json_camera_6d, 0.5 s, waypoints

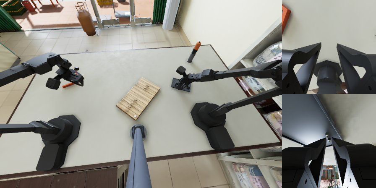R 277 -74 776, -35 12 93, -72 61 -35, 11. L -385 -60 615, 0 49 87, 92 35 -19, 34. Head -6 60. Camera 652, 0 -50 -87
{"right": {"position": [0.277, -0.074, 0.776], "rotation": [0.604, 0.787, 0.123, -0.717, 0.605, -0.346], "gripper": 0.011}, "left": {"position": [-0.385, -0.060, 0.615], "rotation": [0.395, -0.799, 0.453, 0.919, 0.346, -0.191], "gripper": 0.034}, "head": [-0.099, 1.047]}

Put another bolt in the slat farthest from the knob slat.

{"right": {"position": [0.275, -0.074, 0.776], "rotation": [0.604, 0.787, 0.123, -0.717, 0.605, -0.346], "gripper": 0.002}, "left": {"position": [-0.385, -0.059, 0.615], "rotation": [0.400, -0.794, 0.457, 0.916, 0.350, -0.194], "gripper": 0.033}, "head": [-0.098, 1.046]}
